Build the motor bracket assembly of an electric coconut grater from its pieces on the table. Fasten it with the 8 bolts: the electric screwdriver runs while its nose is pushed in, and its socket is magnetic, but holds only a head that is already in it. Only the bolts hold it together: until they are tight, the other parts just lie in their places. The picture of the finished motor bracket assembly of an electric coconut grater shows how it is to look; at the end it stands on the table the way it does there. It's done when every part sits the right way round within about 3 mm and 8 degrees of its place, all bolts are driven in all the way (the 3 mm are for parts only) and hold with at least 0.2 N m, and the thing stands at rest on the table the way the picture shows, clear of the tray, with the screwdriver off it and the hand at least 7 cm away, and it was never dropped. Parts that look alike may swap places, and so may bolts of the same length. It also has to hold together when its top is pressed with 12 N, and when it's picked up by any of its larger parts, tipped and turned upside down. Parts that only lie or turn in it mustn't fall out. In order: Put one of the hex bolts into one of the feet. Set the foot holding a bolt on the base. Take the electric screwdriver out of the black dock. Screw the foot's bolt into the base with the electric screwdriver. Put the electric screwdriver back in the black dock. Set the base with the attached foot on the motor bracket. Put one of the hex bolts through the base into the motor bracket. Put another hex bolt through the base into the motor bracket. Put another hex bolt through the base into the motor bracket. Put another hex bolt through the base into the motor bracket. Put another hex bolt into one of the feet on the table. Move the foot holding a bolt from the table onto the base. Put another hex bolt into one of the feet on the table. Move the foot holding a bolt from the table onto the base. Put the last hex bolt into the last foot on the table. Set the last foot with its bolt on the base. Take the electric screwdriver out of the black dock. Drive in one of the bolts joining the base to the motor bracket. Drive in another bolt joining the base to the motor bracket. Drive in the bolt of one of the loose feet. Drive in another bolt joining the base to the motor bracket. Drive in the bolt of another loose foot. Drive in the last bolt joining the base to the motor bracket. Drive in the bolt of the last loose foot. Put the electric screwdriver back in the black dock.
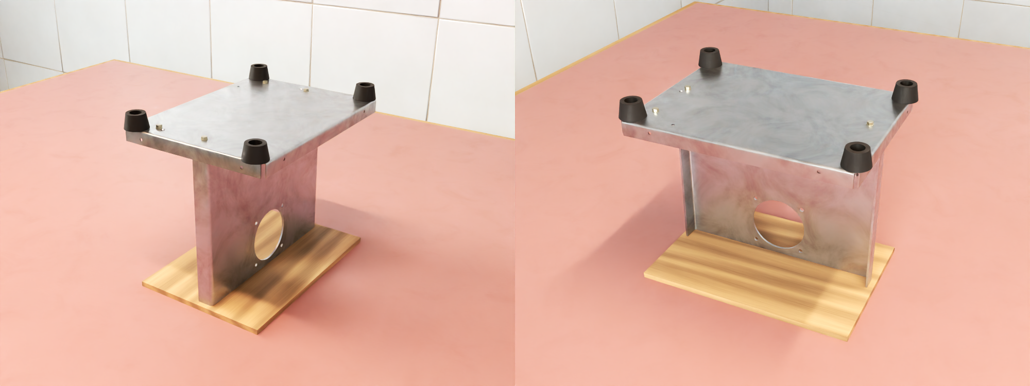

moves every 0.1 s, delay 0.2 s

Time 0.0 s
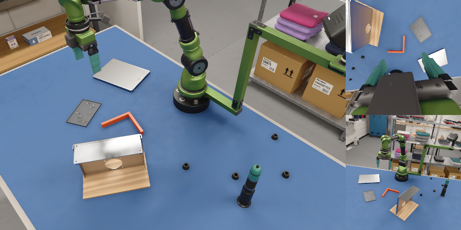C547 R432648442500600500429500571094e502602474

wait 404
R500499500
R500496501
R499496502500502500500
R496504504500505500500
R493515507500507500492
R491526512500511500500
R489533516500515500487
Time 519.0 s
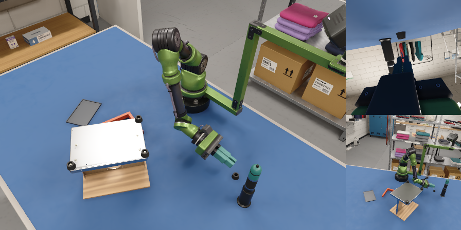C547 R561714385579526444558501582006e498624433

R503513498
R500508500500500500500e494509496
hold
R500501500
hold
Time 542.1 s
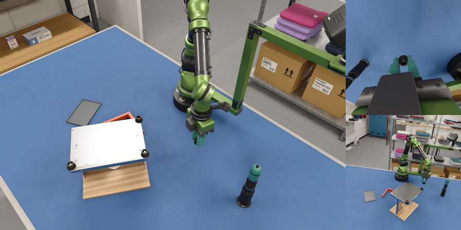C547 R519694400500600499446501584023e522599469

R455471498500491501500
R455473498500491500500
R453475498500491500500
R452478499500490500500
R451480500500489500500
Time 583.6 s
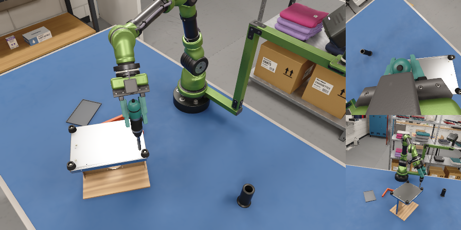C547 R480647374516579440404500474037e513599473

hold
R500504500
hold
hold
hold
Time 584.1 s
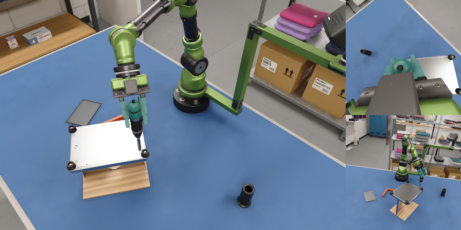C547 R480648374516579440404500474037e513599473

R500504500
hold
R500504500
hold
R500504500
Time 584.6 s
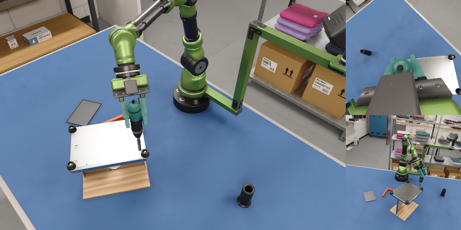C547 R480648374516578440404500473037e513599473

hold
R500504500
hold
R500505500
hold
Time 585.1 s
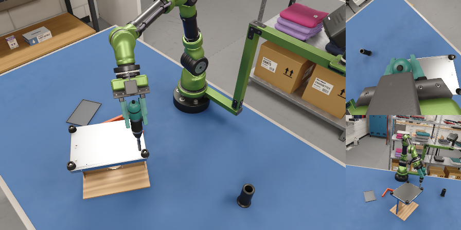C547 R480649374516578440404500473037e513599473

hold
hold
R500505499
hold
hold
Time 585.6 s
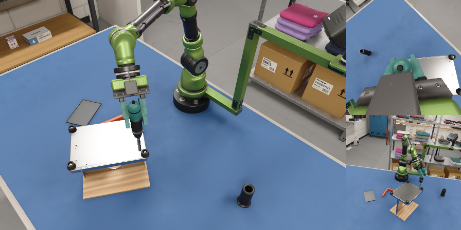C547 R480649374516578440404500474037e513599473

hold
R500505500
hold
hold
hold
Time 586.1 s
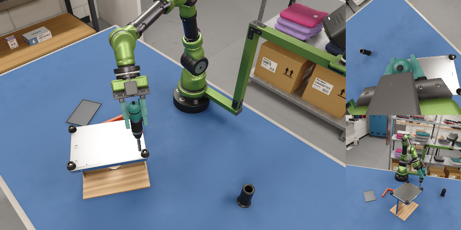C547 R480649374516578440404500473037e513599473

R500505500
hold
R500505500
hold
R500505500
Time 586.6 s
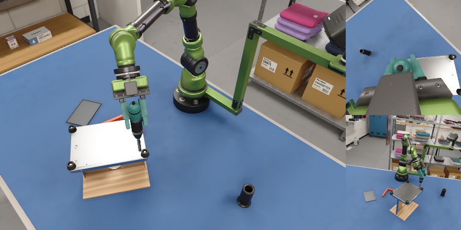C547 R480649374516578440404500473037e513599473

hold
R500505500
hold
R500505499500501500500
hold
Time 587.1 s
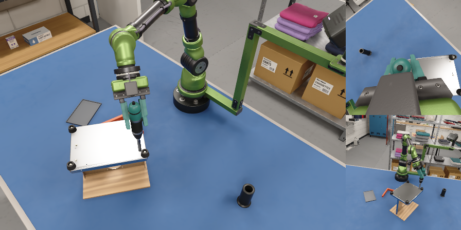C547 R480650374517578440404500473037e513599473

R500505500
hold
hold
hold
hold
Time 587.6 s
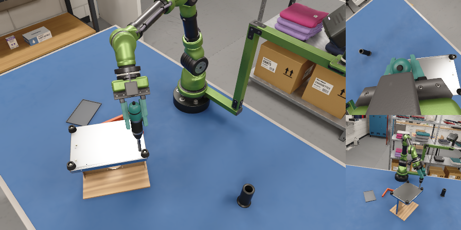C547 R480650374516578440403500474037e513599474

hold
hold
hold
hold
hold
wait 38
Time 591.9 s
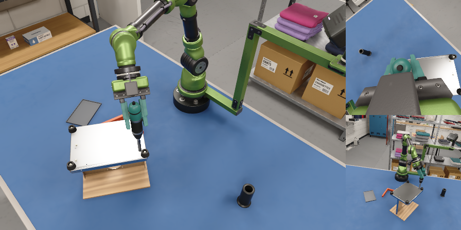C547 R480650374516578440403500474037e513599474

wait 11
R500503499
R500498499
R497492499500501500500
R492486498500503500500
R481481497499506501500
R469486496499509500500
R458491494500512500500
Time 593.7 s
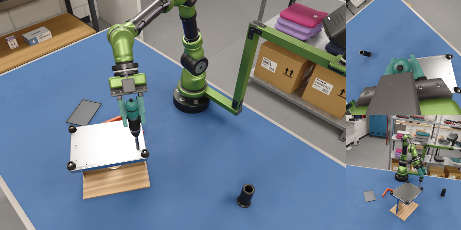C547 R477645373513578439402500478037e512600473

R451493492500515500500
R449493490499516501500
R448494488499516501500
R450495488499516500500
R453496489499515500500
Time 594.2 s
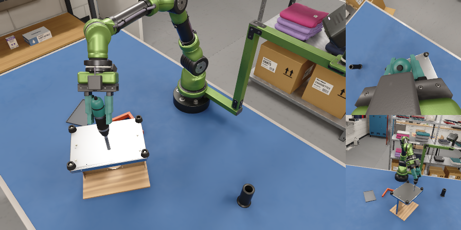C547 R449641367495578438400500507037e501604465

R458497491500513501500
R467499492500510501500
R478501495499507500500
R490505497
R496505499500501500500
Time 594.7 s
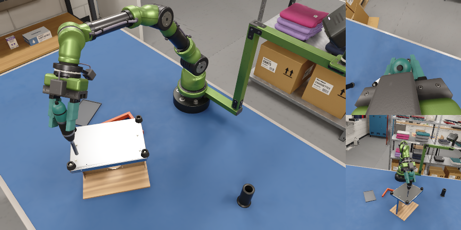C547 R431641363484578440403500526037e491612455

R499503500
hold
hold
hold
hold
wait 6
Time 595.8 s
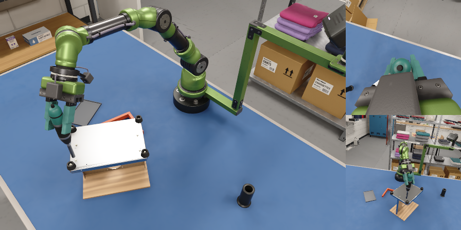C547 R431642363484578440403500526037e491613455

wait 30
R501501500
R501503500
R501505501
R501505501
R501505501
R501505501
R500504501
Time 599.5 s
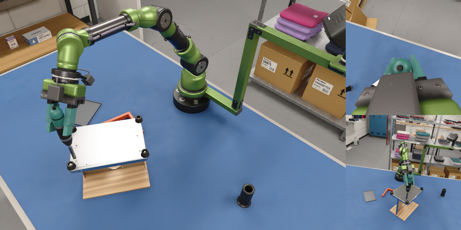C547 R431645363484578440403500526037e491612456

R500503500
R500503500
hold
R500502501
R500503501
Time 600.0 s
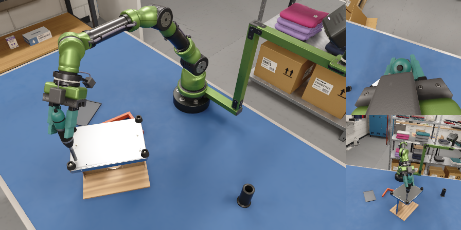C547 R431647363483578440403499526037e492611456

R500504500
hold
R499505500
R499505500
R500506500
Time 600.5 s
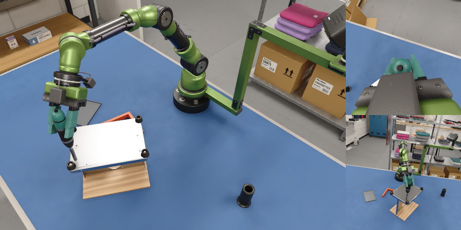C547 R431647363483578440403499526037e492611456

R500506500
hold
R500505500
hold
hold
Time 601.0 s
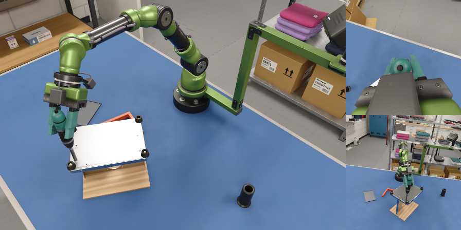C547 R431648363483578440403499526037e492611456

R500505499
hold
hold
R500505500
hold
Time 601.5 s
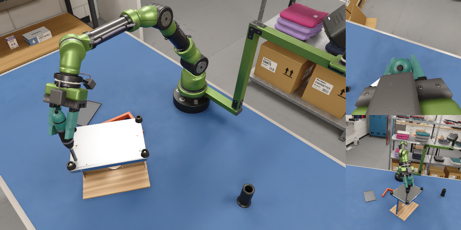C547 R431648363483578440403499526037e492611456

R500505500
hold
R500506499
hold
hold
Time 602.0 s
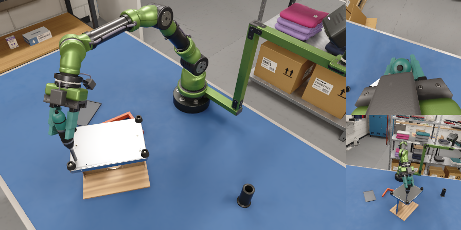C547 R431648363483578440403499526037e492611457

hold
R500506500
hold
hold
R500506499
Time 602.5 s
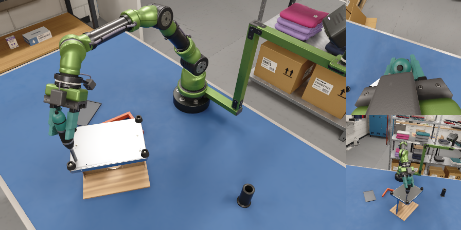C547 R431649363483578439403499526037e492611457

hold
hold
R500506500
hold
R500506500
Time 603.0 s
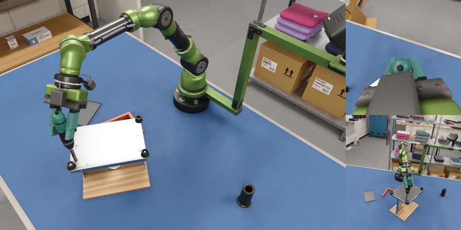C547 R431649363483578440403499526037e492611457

R500507499
hold
hold
hold
R500507500
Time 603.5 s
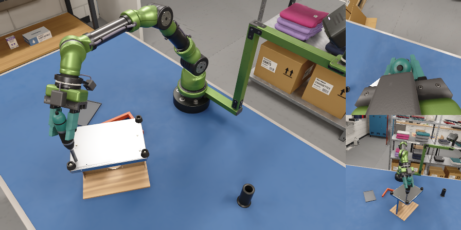C547 R431649363483578440403499526037e492611457

hold
hold
hold
hold
R500507499
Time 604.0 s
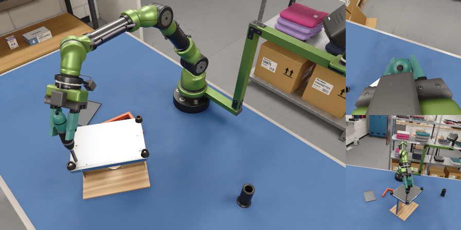C547 R431649363483578439403499526037e492611457

hold
hold
hold
hold
hold
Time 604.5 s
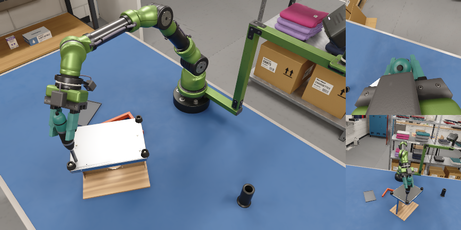C547 R431650363484578439403499525036e492611457

hold
hold
hold
hold
hold
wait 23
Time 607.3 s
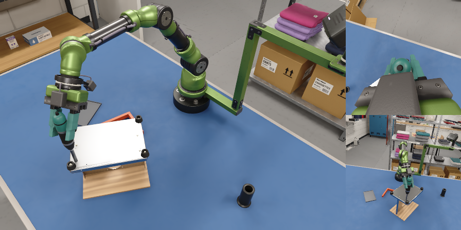C547 R431650363483578439403499526036e492611457

hold
hold
hold
hold
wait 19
R500503500
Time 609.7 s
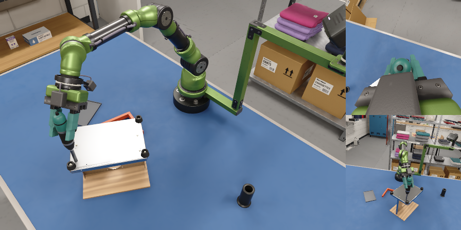C547 R431650363483578439403499526036e492611457

R500500500
R500495500
R500490500
R501487500
R501488500
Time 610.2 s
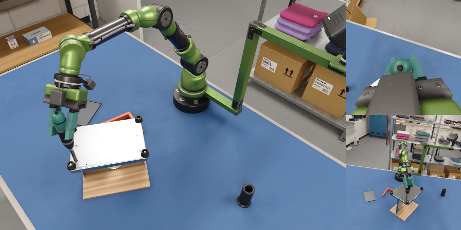C547 R431647363484578440403500526036e491612456

hold
hold
hold
hold
hold
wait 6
